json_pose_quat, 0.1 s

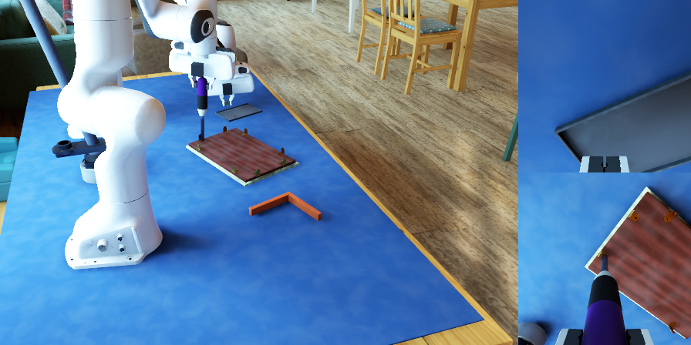R 340 88 210, -5 7 -100, 84 -53 -8, 32. L 470 331 44, 0 -3 -100, 99 -12 1, 2. Camera 60 -1442 758, 25 84 -49, 96 -29 -2
{"right": {"position": [0.340, 0.088, 0.210], "rotation": [0.044, -0.875, -0.483, 0.006], "gripper": 0.032}, "left": {"position": [0.470, 0.331, 0.044], "rotation": [0.013, 0.748, 0.664, -0.009], "gripper": 0.002}}

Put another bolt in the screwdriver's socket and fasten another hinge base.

{"right": {"position": [0.356, 0.068, 0.205], "rotation": [0.103, -0.872, -0.478, 0.018], "gripper": 0.000}, "left": {"position": [0.453, 0.327, 0.069], "rotation": [0.048, 0.725, 0.684, -0.059], "gripper": 0.000}}
